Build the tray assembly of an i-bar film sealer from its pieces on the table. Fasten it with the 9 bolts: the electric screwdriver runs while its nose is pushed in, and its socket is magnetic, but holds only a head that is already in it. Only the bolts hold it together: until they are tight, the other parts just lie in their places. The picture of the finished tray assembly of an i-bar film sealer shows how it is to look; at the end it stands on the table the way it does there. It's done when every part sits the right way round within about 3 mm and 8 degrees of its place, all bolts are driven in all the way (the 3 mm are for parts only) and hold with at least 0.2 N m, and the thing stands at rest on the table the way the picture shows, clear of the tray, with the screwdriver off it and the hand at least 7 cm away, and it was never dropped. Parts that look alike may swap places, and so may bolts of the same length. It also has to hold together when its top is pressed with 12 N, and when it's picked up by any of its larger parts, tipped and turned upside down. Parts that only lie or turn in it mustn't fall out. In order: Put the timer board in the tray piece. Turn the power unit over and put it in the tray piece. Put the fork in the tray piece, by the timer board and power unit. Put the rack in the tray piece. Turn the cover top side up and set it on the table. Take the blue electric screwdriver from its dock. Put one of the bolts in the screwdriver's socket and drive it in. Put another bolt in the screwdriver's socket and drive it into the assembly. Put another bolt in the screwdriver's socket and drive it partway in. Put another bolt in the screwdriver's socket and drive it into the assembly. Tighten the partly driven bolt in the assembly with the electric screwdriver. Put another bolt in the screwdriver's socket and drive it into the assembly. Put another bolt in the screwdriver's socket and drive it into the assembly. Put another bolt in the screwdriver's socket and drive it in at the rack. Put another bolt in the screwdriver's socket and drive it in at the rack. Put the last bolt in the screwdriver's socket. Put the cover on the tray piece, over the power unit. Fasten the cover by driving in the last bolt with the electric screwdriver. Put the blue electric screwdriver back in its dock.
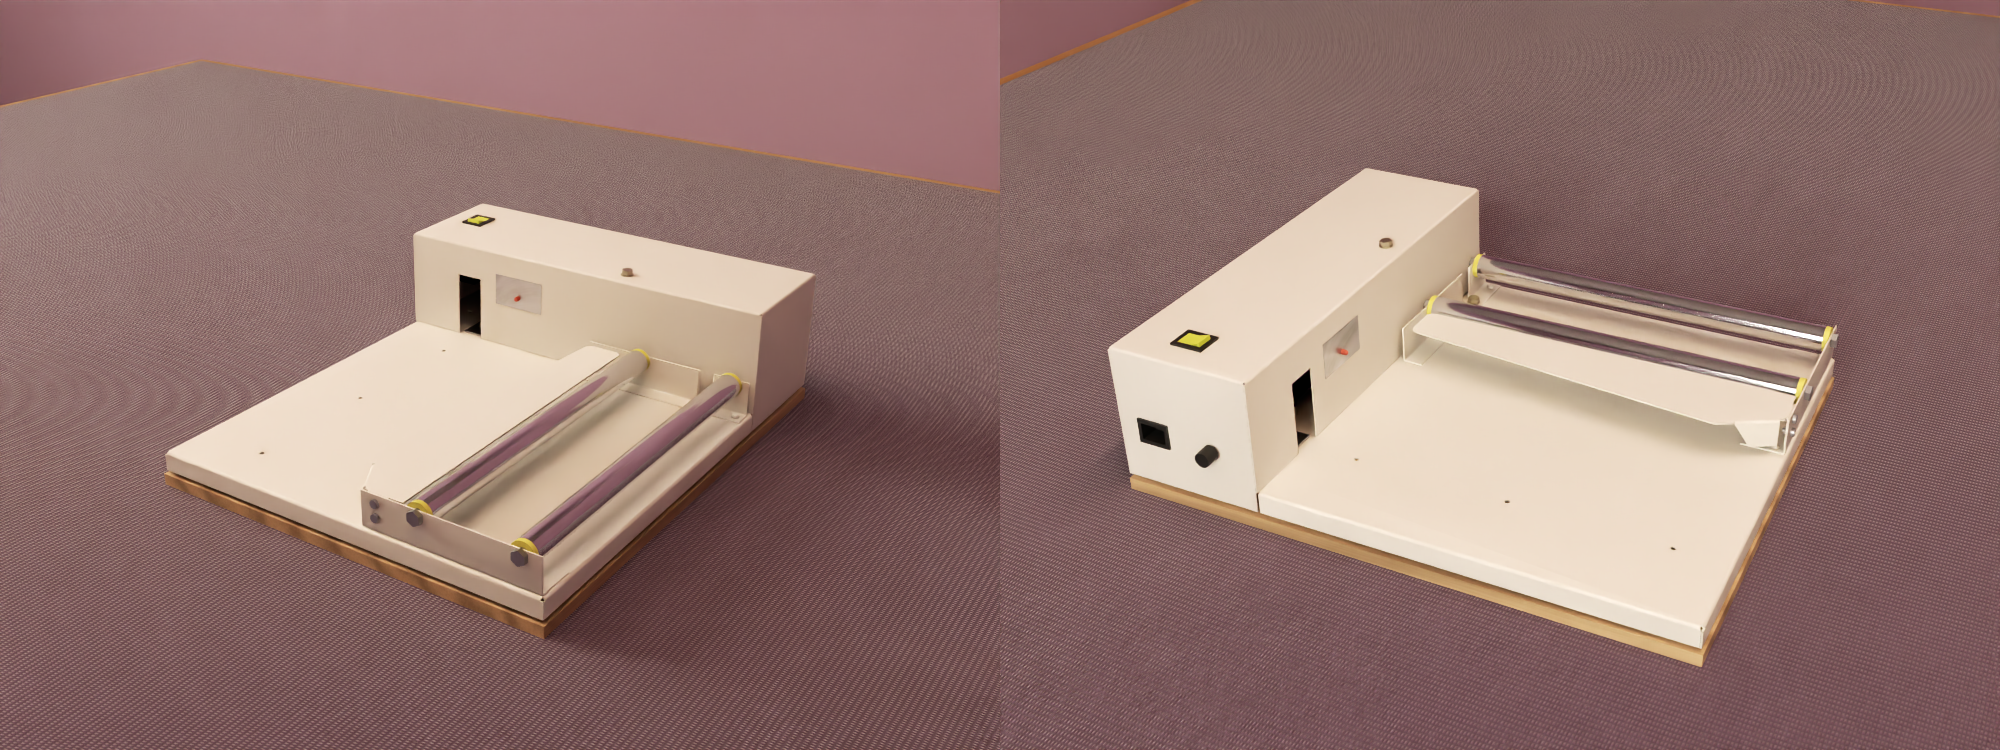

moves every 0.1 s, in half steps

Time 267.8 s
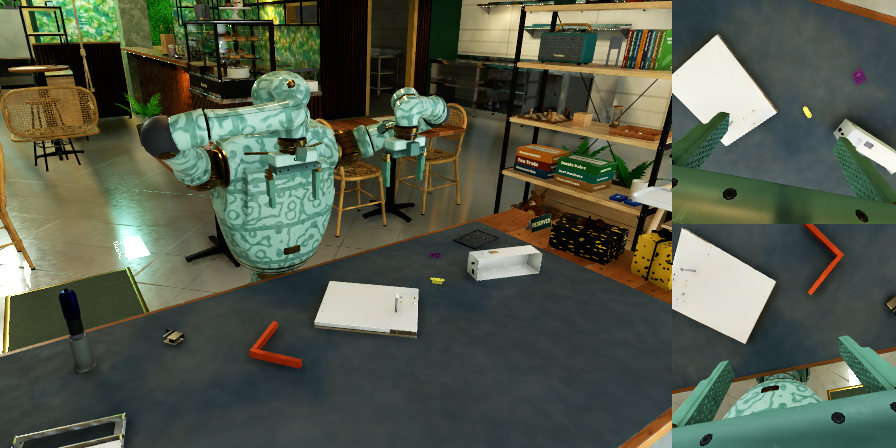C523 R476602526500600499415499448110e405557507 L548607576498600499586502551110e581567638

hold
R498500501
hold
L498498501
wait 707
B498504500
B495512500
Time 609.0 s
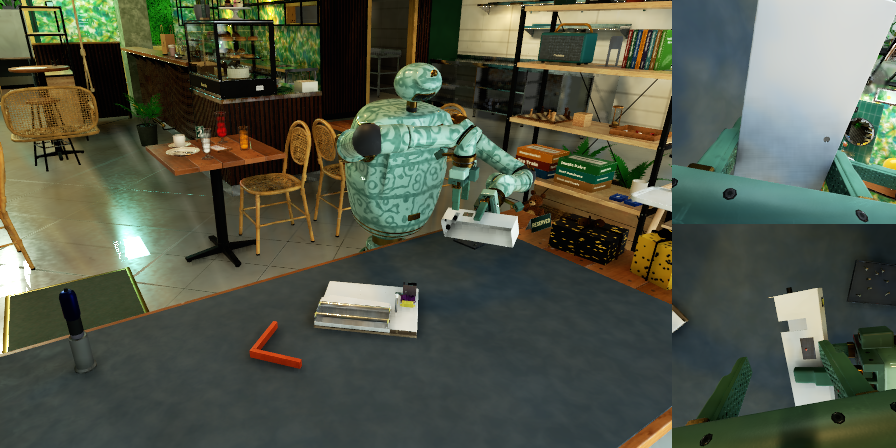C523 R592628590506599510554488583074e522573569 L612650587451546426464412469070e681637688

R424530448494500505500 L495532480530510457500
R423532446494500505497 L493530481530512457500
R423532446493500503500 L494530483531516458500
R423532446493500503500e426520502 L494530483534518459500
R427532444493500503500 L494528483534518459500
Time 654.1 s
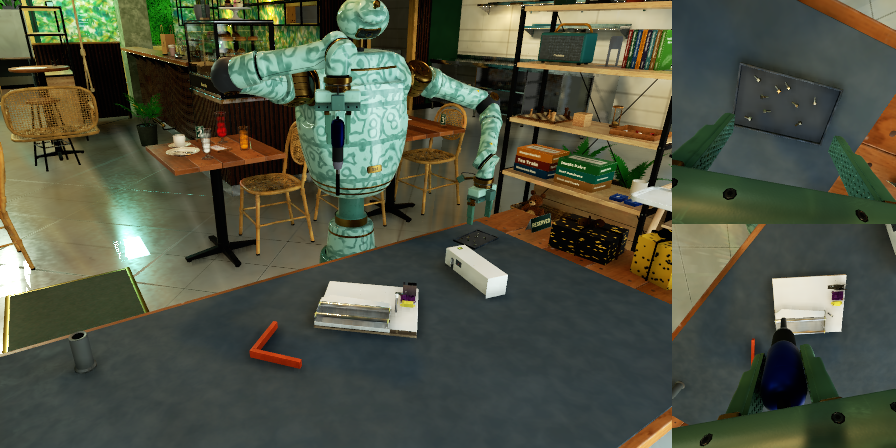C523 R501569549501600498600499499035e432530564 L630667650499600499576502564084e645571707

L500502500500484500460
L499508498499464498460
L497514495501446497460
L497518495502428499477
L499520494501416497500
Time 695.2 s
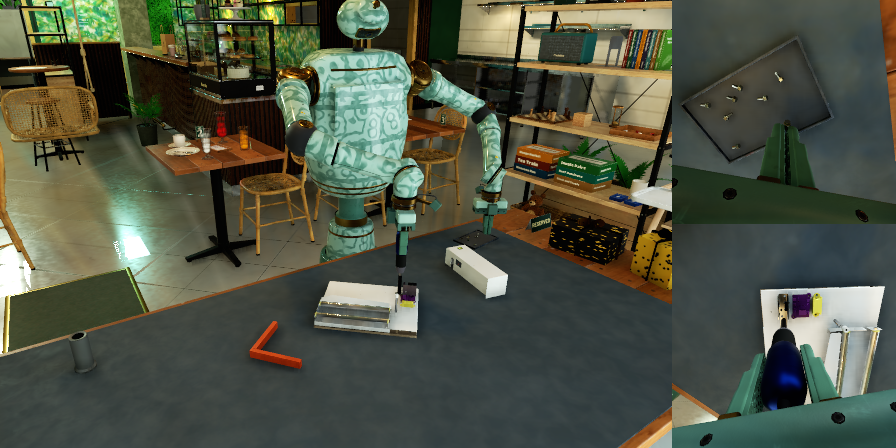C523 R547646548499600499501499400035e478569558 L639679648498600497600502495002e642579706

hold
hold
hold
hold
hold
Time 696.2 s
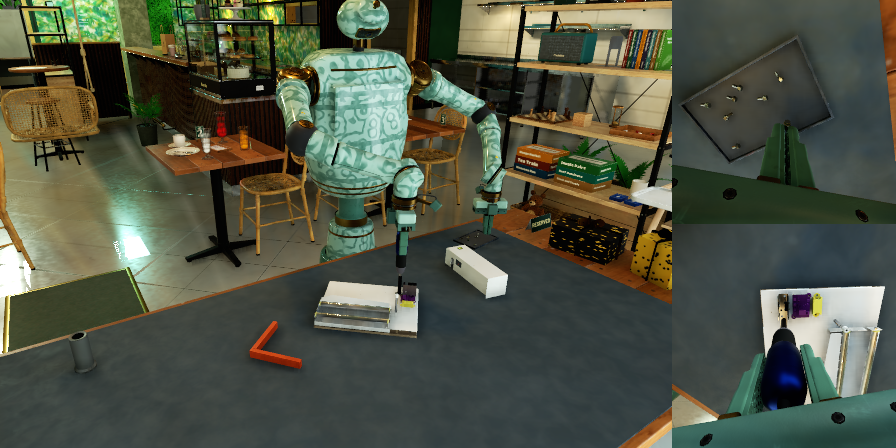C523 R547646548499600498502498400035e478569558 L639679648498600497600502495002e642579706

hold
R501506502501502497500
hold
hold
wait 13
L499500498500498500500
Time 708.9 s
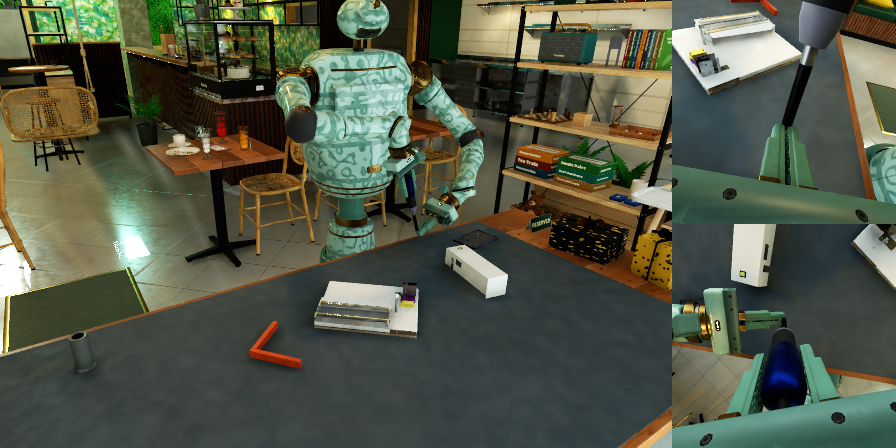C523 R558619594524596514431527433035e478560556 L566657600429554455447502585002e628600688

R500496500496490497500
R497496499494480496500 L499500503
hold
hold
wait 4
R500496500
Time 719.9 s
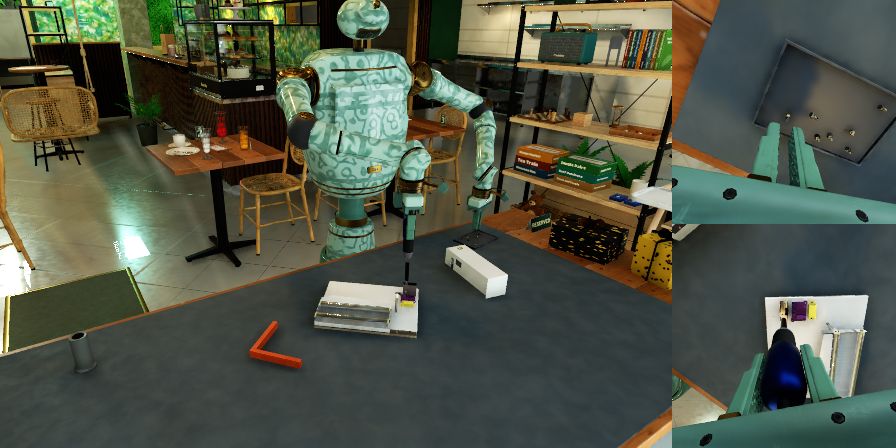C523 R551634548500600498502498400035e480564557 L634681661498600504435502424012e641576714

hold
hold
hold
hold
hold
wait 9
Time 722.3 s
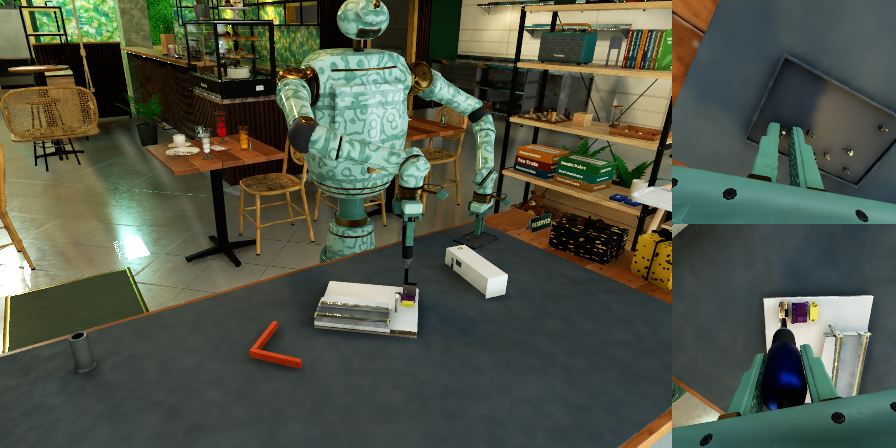C523 R551639547500600499502499400035e480567557 L636685659501600502438502421012e640580712

R498508501 L499506503
R501506502
R501506502
R504508503 L500500500
R504510505
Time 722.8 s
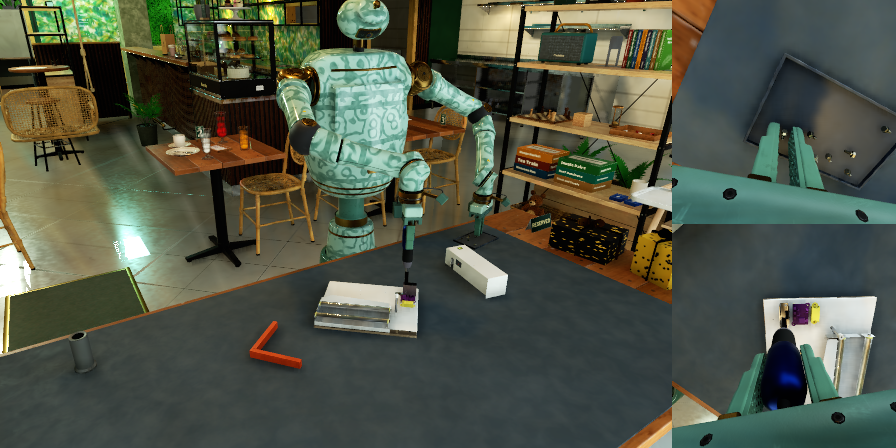C523 R552642548500600499502499400035e481568558 L636686659501600502438502421012e640580712

R503506505
R499502503
R498502501
hold
R500500500
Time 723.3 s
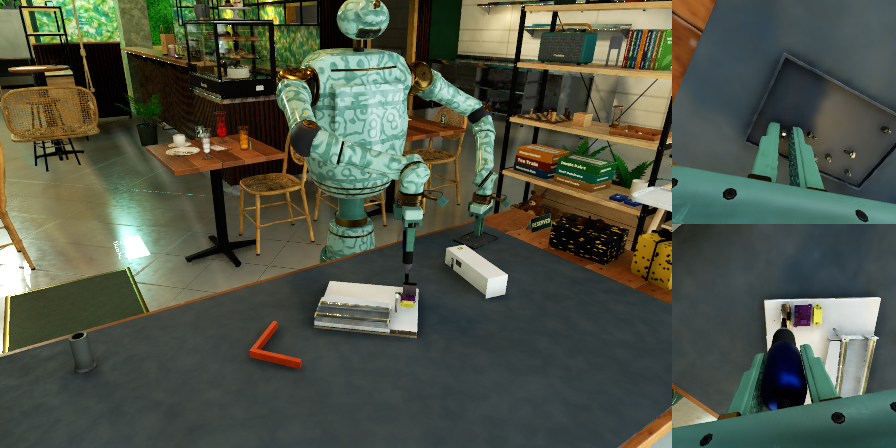C523 R552643548500600499502499400035e481569558 L636686659501600502438502421012e640580712

R500502500
hold
R500502500
hold
R498500501
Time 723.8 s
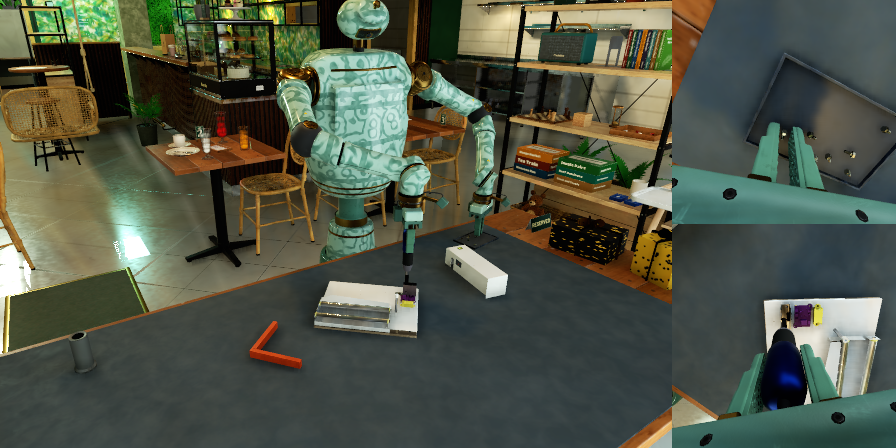C523 R552644548500600499502499400035e481570559 L636686659501600502438502421012e640580712

R498500501
R498502501
R498504501
R500498500
hold
hold
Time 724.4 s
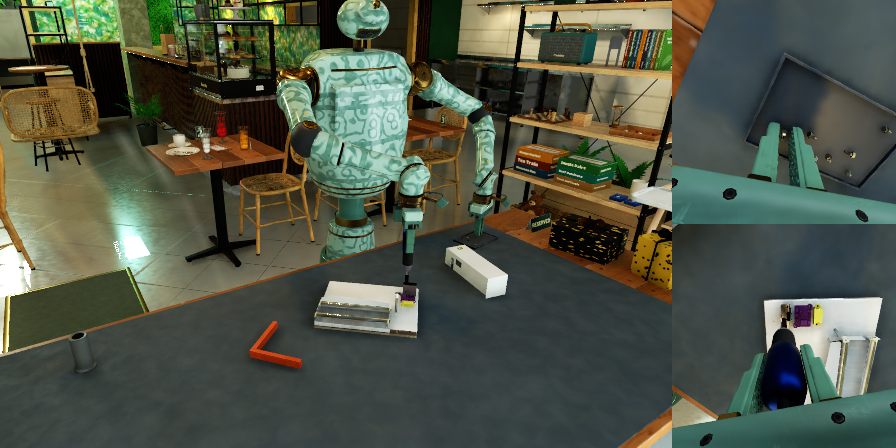C523 R552644548500600499502499400035e481570559 L636686659501600502438502421012e640580712

hold
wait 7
R498500501
R498504501 L498500501500500500497
R498506501 L498500501500500500509
R499510498 L500500500500500500497
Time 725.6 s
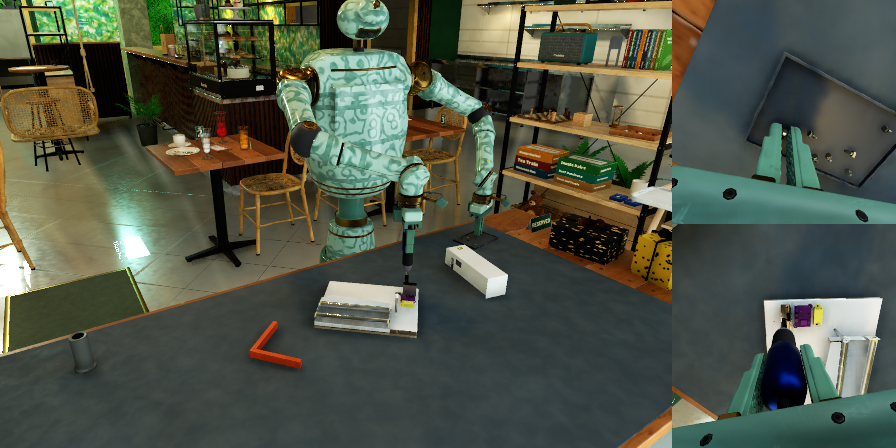C523 R552645548500600499502498400035e481570559 L636686659501600502438502421007e640580712

R499510498
L500500500500500500497
R498506501
hold
hold
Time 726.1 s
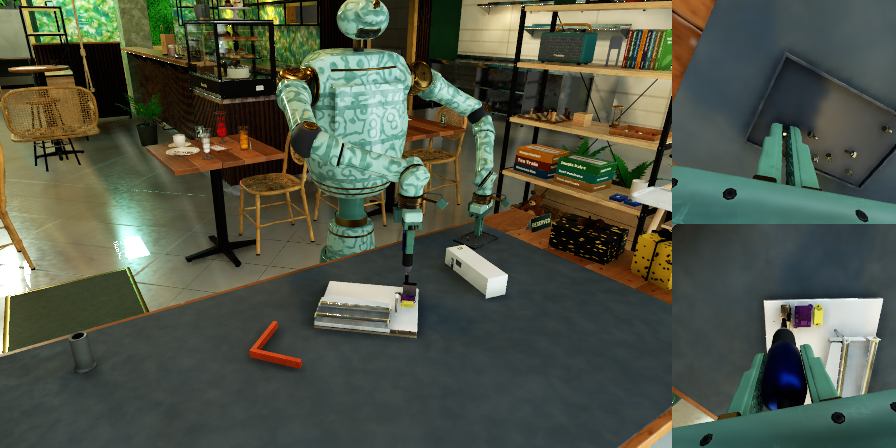C523 R552645548500600499502499400035e481571559 L636686659501600502438502421006e640580712

hold
R500508500 L500496500
L502492499
L505490497
R498508501 L508492494
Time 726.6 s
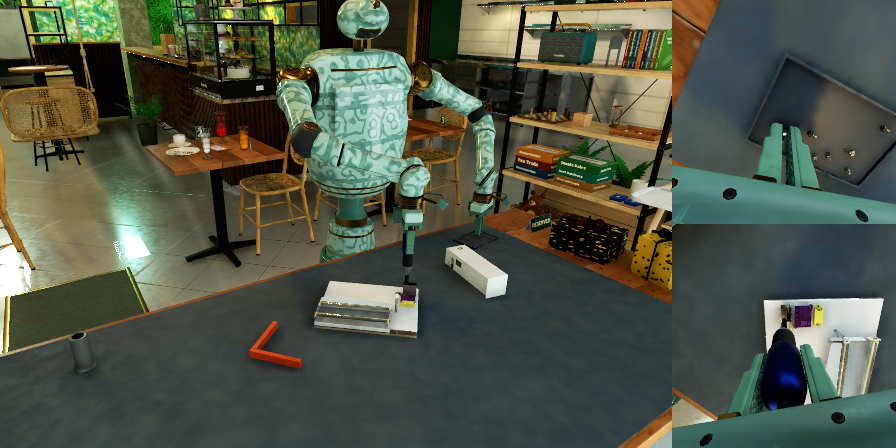C523 R552645548500600499502499400035e482571559 L636685659501600502438502421006e640580712

L510496493
L509502496
L507506497
L504506498500500500505
R497508499
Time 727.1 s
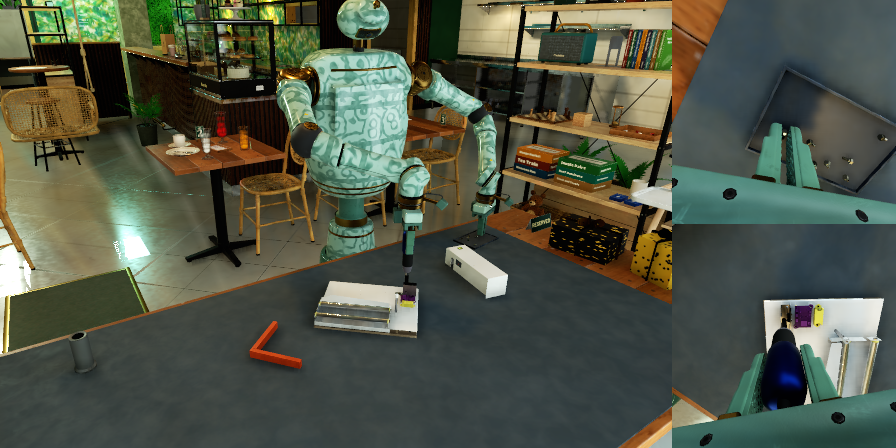C523 R552645548500600499502499400035e481571559 L639685658501600502438502421011e640580711

hold
hold
R500508500 L500500500
hold
L498496501
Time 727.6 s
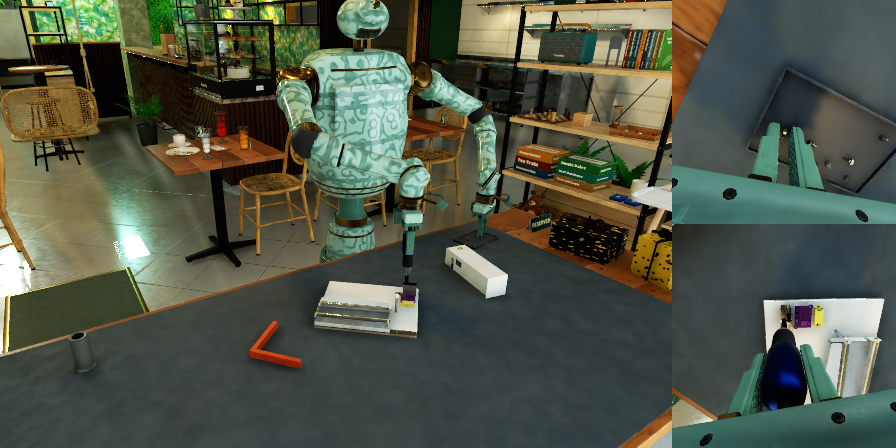C523 R552646548500600499502499400035e482571559 L639685658501600502438502421011e640580711

L498490501
L496482502501498502500
L495478503
L494480505501498502500
L490484507504496503500
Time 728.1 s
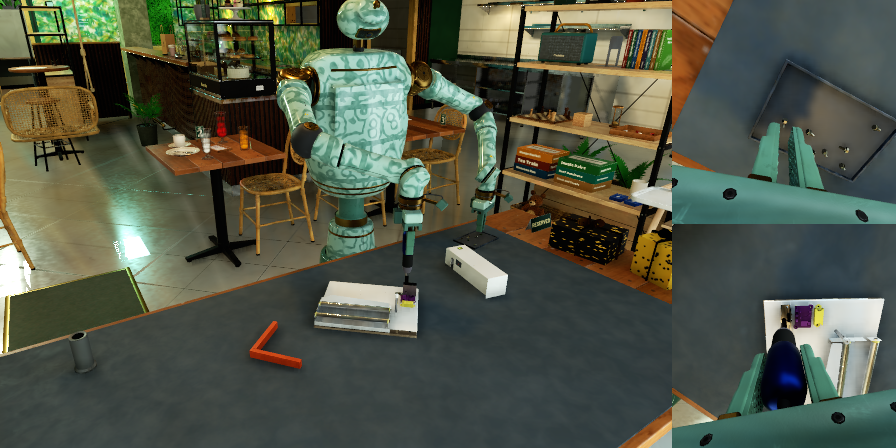C523 R552646548500600499502499400035e482571559 L637681659500600502439502421011e641577713

L490488507504496503500
L493496503
L498504501501498502500
hold
hold
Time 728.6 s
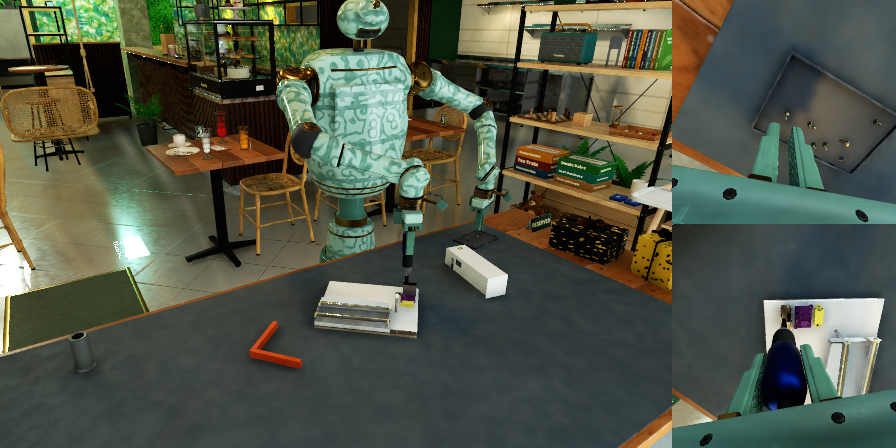C523 R552646548500600499503499400035e482571559 L636680660499600504441502419011e641577713

hold
hold
hold
hold
hold
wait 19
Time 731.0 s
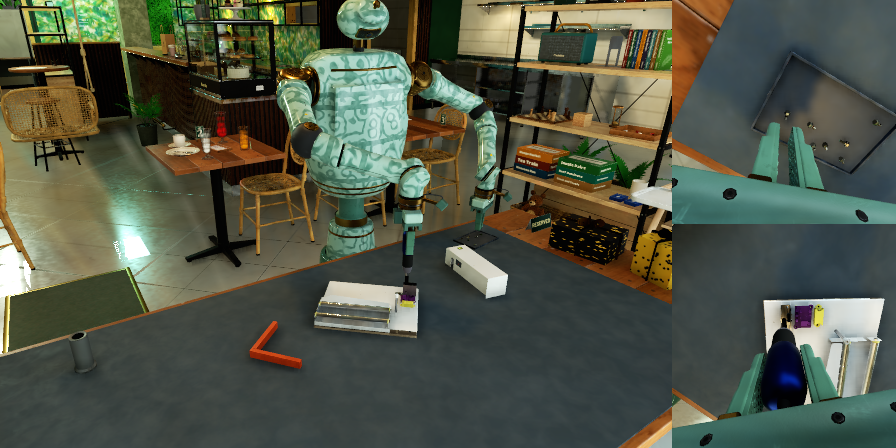C523 R552646548500600499502499400035e482571559 L636680660499600504441502419011e641577713

hold
hold
hold
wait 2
L499502498500500500497
L499506498500496500500
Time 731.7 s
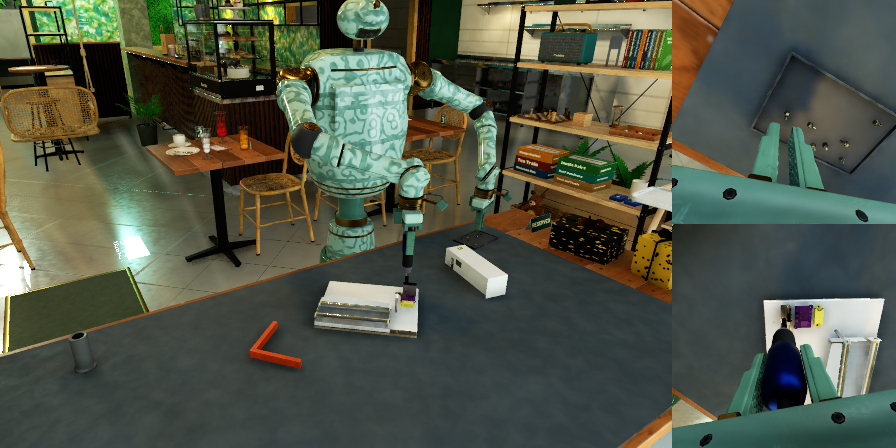C523 R552646548500600499502499400035e482571559 L636681660499600504441502419007e641577713

L500510500500492500500
L500510500500492500503
L501508497500492500500
L501508497500492500500
L501510497500494500500
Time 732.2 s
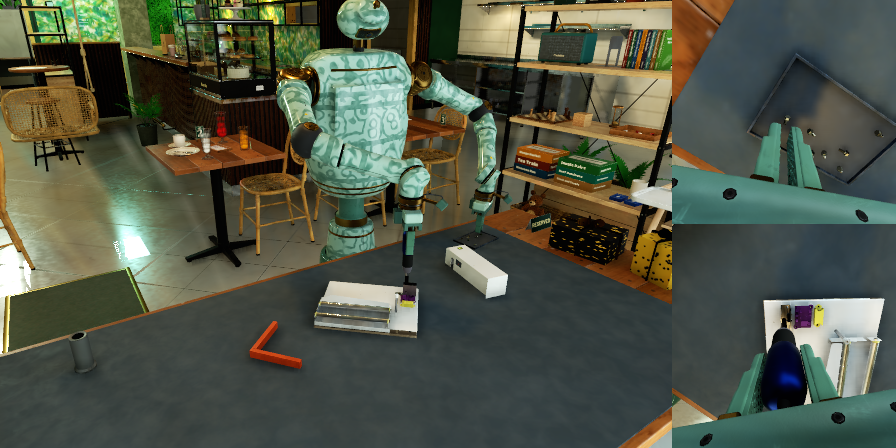C523 R552646548500600499502499400035e482571559 L636683659498600504447502415009e640579712

L499510498
L498510501
L499508503
L501506502
hold
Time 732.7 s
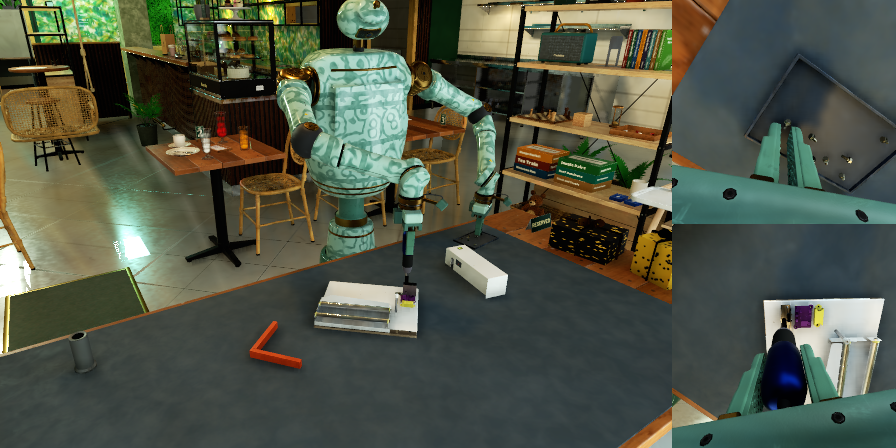C523 R552646548500600499502499400035e482571559 L636686659498600504448502414009e640580711

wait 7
L497502499
L497502499500500500497
hold
hold
L500500500500500500509
hold
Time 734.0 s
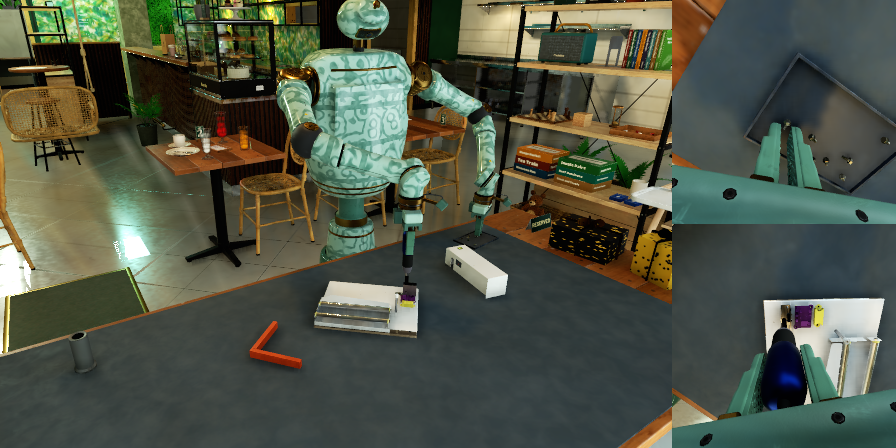C523 R552646548500600499502499400035e482571559 L636686659498600504448502414009e640581711

hold
L500500500500500500497
L500500500500500500497
hold
hold
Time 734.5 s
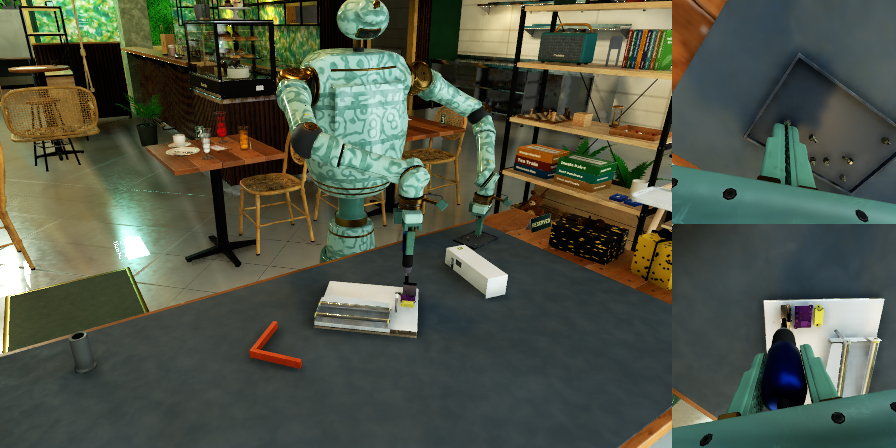C523 R552646548500600499502499400035e482571559 L636686659498600504448502414002e640581711

hold
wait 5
L499498498
L499494498
L500486500
L500474500
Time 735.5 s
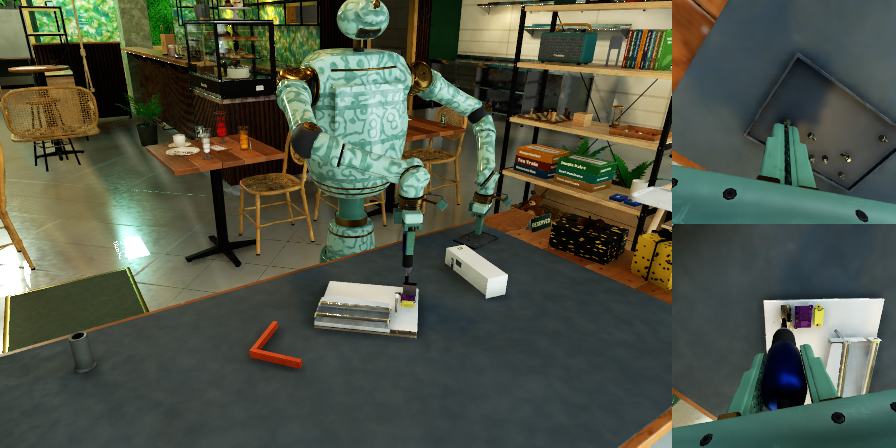C523 R552646548500600499502499400035e482571559 L636685659498600504448502414002e640580712

L499472498
L499476498
L500486500
L500492500
hold
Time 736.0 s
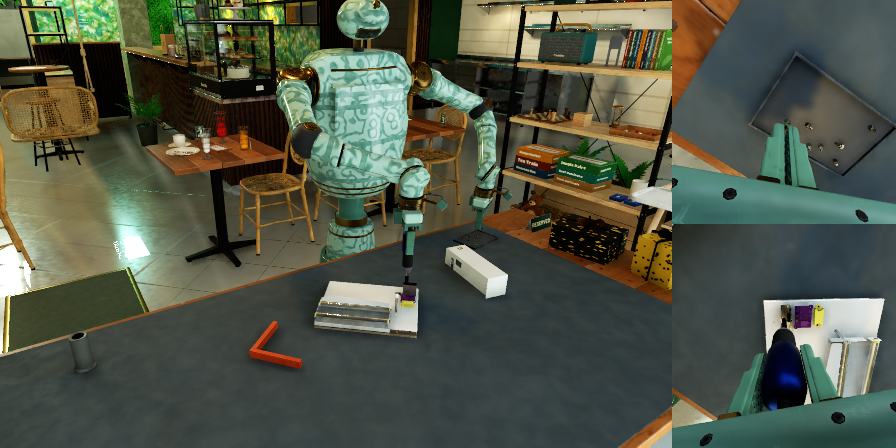C523 R552646548500600499502499400035e482571559 L636680659498600504448502414002e641577713

hold
hold
hold
hold
hold
L500500500
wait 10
R497504499 L496498495500494500500
R497502499 L491498491499484503500
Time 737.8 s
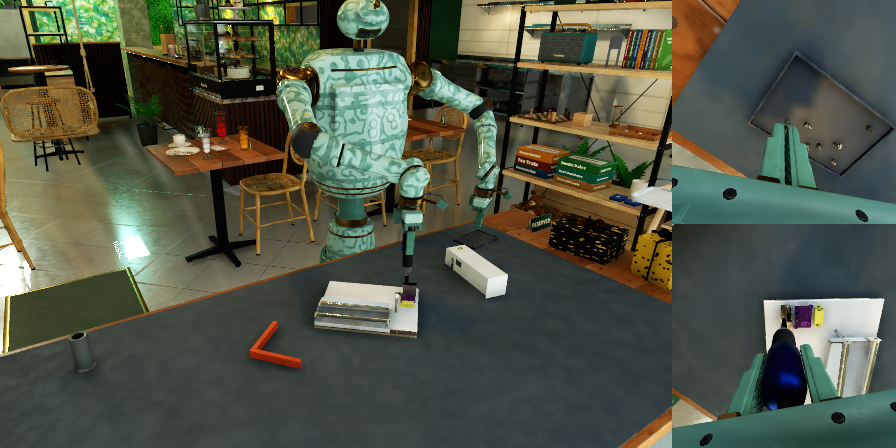C523 R552646548500600499502499400035e481571559 L636680659498600504450502414002e641577713

R497494499 L481496484497466508500
R498486501 L471492476496450511500
R498472501 L462490467498432514500
R499452503500498500500 L453490463500420518500
R501446515501494497500 L452488459501416521500
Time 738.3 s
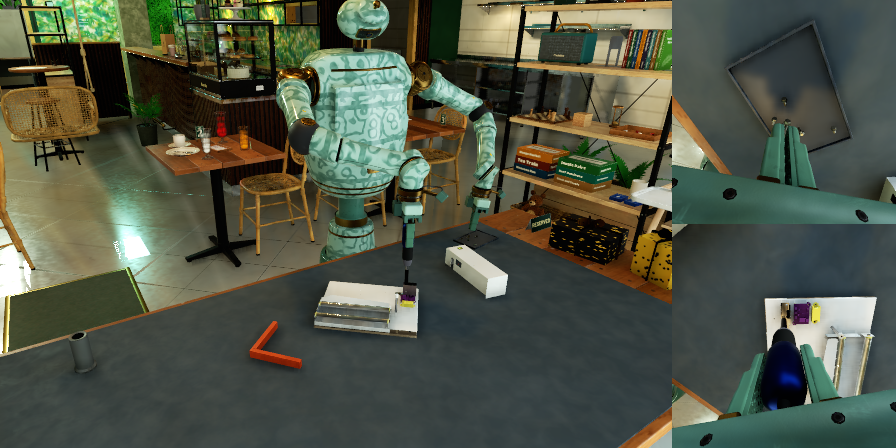C523 R552639549501600499503499400035e480568558 L626678651485599497507498400002e640579712

R504444531505488491500 L451488457504416522500
R506448555509476487500 L451488457508414525500
R509450574511468481500 L451488457510414526500
R508452587508462479500 L451488457511416528500
R510452595506458480500 L448488456515416531500
